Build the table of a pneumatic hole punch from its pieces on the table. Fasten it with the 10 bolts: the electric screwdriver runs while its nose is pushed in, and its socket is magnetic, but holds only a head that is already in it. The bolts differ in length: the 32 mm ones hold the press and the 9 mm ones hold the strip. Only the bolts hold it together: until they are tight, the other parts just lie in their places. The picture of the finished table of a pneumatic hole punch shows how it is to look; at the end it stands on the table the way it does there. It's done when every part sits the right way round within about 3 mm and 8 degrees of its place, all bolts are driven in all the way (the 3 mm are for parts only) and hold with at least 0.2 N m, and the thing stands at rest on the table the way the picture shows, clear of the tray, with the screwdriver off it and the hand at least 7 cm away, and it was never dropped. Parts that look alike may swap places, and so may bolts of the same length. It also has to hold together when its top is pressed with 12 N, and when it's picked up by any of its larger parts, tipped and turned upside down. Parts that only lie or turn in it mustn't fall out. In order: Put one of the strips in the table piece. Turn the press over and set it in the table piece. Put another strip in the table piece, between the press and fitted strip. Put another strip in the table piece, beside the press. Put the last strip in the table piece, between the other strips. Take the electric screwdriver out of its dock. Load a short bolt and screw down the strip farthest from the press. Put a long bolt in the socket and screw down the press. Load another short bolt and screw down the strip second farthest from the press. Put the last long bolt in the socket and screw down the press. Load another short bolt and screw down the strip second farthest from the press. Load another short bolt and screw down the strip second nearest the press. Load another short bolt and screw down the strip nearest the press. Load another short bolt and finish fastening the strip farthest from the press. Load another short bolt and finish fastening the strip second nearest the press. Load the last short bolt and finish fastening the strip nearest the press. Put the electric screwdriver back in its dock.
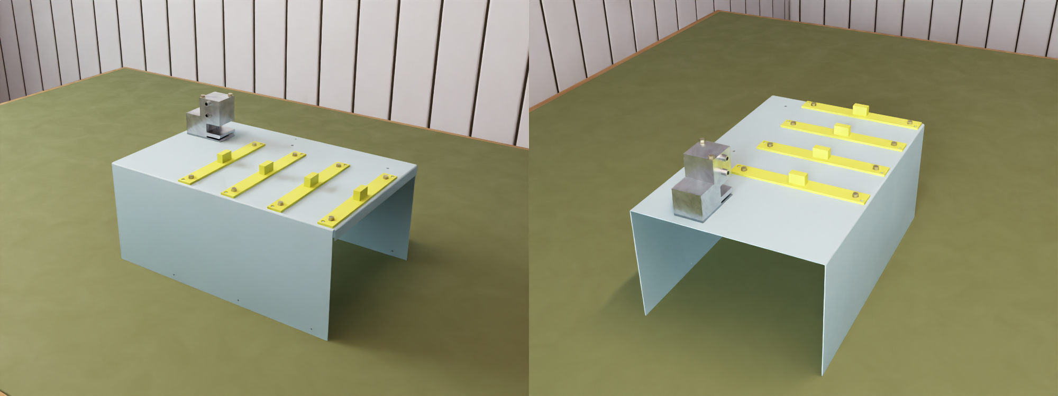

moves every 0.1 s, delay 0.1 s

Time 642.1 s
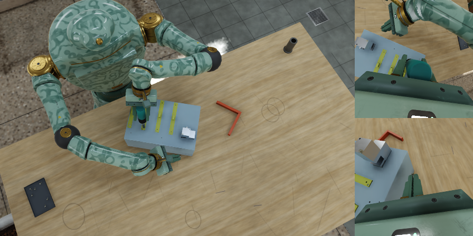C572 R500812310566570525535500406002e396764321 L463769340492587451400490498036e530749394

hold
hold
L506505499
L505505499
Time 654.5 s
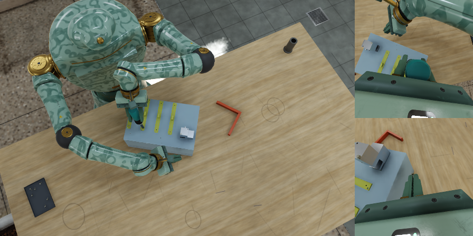C572 R500812310566571525535500406002e396764321 L458771339507587451400506497033e522741388

hold
hold
hold
hold
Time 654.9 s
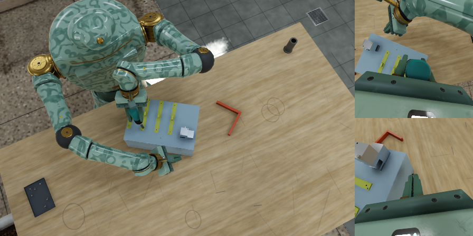C572 R500812310566571525535500406002e396764321 L458771340507587451400506497033e522740388

hold
hold
hold
hold
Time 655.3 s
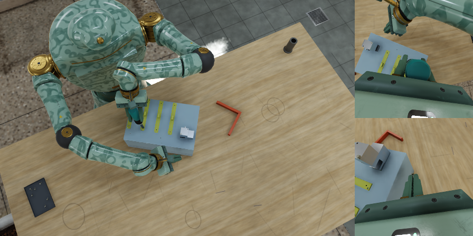C572 R500812310566571525535500406002e396764321 L458771340507587451400506497033e521740388

hold
hold
hold
hold
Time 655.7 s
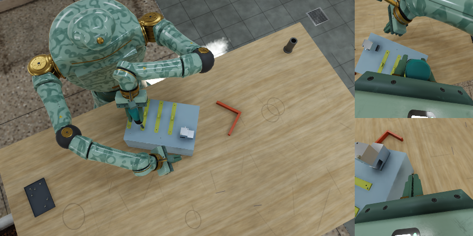C572 R500812310566571525535500406002e396764321 L458771340507587451400506497033e521740388

hold
hold
hold
hold
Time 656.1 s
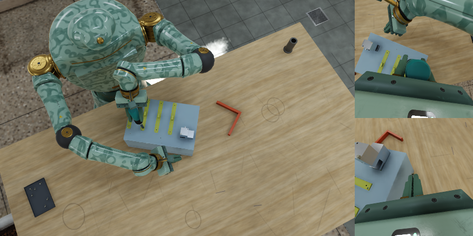C572 R500812310566571525535500406002e396764321 L458771340507587451400506497033e521740388

hold
hold
hold
hold
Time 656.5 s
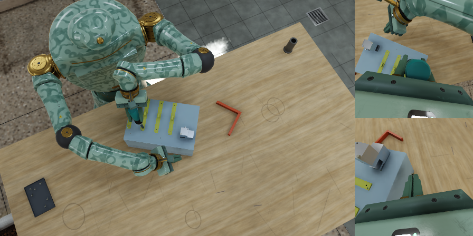C572 R500812310566571525535500406002e396764321 L458771340507587451400506497033e521740388

hold
hold
hold
hold
